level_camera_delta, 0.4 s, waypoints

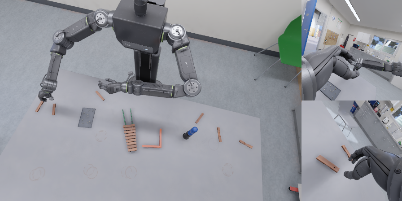R -671 1056 452, 0 100 1, -99 1 -13, 33, tips 13 16 105, 20 62 105, 6 62 105, -8 34 55, -17 33 50. L -229 791 458, -77 29 57, 64 35 69, 32, tips 12 -17 104, 20 -62 106, 6 -62 105, -8 -34 55, -18 -33 50. Base. Camera 1137, 5 92 40, 100 -5 0

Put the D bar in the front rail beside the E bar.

R504497500500500501501t500500500i499500500m500500500l500500500 L505499499500500500501t500500500i500500500r500500499l500500499 B501494507
